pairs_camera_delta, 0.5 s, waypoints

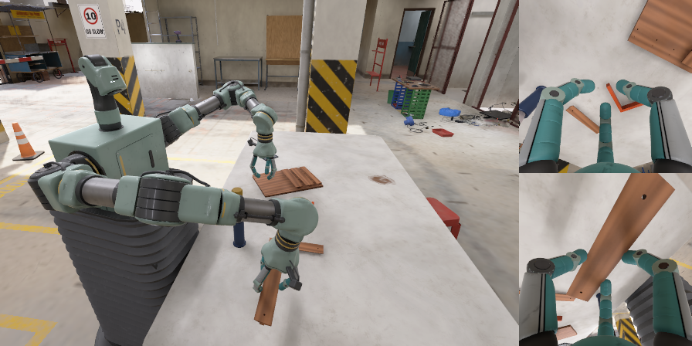R 24 285 716, -26 81 52, -94 -34 5, 53, tips 0 -37 147, 29 17 146, -28 17 146. L 22 5 1130, 0 88 47, 31 -44 84, 36, tips 0 26 147, 22 -13 146, -22 -13 147. Base. Camera 702, 0 -88 -47

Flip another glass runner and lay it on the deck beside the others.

R: position x=+1 y=-3 z=+3 rotation rx=-0.2 ry=-0.1 rz=+0.0 grip=-15 thumb thumb_x=+0 thumb_y=+8 thumb_z=-2 index index_x=-1 index_y=-5 index_z=-1 middle middle_x=+1 middle_y=-5 middle_z=-1 | L: position x=+1 y=-1 z=+4 rotation rx=-0.2 ry=+0.0 rz=+0.0 grip=+1 thumb thumb_x=+0 thumb_y=-1 thumb_z=+0 index index_x=-1 index_y=+0 index_z=+0 middle middle_x=+0 middle_y=+0 middle_z=+0 | base forward=-18 left=+89 turn_left=+9.1
